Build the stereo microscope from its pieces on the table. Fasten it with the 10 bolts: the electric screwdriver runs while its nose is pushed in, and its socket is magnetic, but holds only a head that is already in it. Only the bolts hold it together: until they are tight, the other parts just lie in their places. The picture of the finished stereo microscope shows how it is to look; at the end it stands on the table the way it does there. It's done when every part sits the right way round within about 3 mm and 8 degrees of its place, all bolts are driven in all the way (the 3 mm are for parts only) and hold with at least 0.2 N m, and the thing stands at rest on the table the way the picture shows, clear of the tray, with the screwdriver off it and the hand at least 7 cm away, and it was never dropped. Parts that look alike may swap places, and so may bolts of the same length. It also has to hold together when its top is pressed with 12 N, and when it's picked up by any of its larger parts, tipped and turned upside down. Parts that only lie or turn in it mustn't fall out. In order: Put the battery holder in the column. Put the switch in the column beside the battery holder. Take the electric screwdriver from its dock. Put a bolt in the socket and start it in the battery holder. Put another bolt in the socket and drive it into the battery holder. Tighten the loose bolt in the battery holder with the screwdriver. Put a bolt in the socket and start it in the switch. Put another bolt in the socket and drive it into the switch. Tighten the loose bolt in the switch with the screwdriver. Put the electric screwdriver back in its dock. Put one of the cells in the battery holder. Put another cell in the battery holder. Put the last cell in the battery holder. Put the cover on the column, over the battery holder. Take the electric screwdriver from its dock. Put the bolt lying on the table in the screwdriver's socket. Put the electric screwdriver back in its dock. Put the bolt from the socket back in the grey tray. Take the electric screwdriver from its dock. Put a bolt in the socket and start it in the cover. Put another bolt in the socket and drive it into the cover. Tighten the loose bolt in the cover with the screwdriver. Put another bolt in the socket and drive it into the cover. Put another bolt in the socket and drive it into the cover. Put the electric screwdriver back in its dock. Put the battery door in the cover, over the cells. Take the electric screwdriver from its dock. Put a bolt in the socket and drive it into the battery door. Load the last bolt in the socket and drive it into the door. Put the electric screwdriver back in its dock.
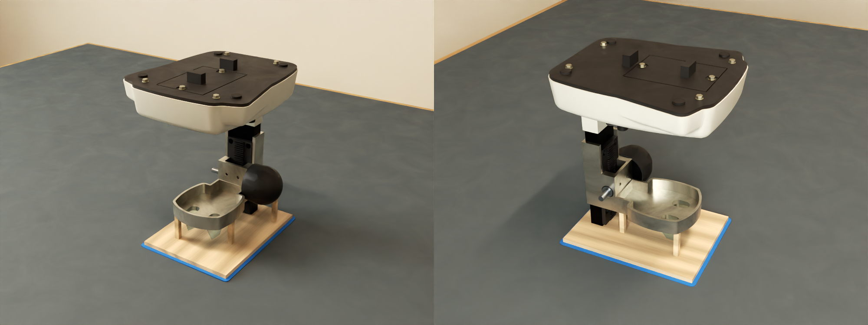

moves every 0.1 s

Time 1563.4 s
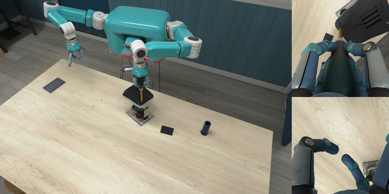C547 R382693521501600500595499470012t500487611i596500608m500512611r405500610e340637580 L490678441500600499420500560022t500517623i516500623m500481622r482500622e556639467

L500503501t501477486i468496477m503533476r528496483
Lt501477486i468496477m503533476r528496482
Lt501477486i468496477m503533476r528496482
Lt501477486i468496477m503533476r528496482
Lt501477486i468496477m503533476r528496483
Lt501477486i468496477m503533476r528496483
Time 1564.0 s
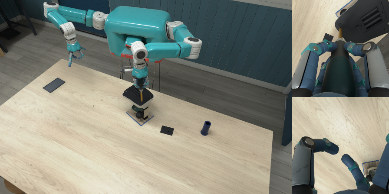C547 R382693521501600500595499470012t500487611i596500608m500512611r405500610e340637580 L489679441500600499420500560022t500517623i516500623m500481622r482500622e556639467

Lt501477486i468496477m503533476r528496482
Lt501477486i468496477m503533476r528496482
Lt501477486i468496477m503533476r528496482
Lt501477486i468496477m503533476r528496482
Lt501477486i468496477m503533476r528496482
Lt501477486i468496477m503533476r528496482
Lt501477486i468496477m503533476r528496482
Lt501477486i468496477m503533476r528496482
Lt501477486i468496477m503533476r528496482
Lt501477486i468496477m503533476r528496482
Lt501477486i468496477m503533476r528496482
Lt501477486i468496477m503533476r528496482
